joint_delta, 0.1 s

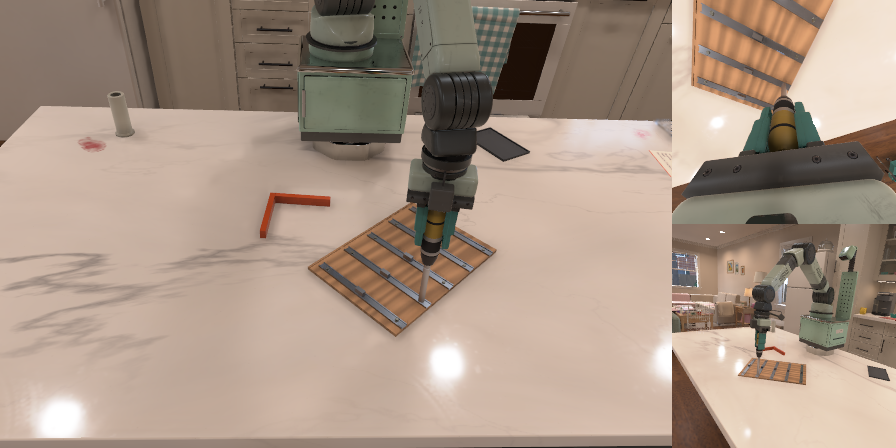R joints -15 52 -3 83 4 43 22, 563 97 152, 5 2 -100, 21 98 3, 31. Camera 1155 -93 649, -78 5 -62, 3 100 4

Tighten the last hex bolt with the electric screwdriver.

R521481515552510442478469
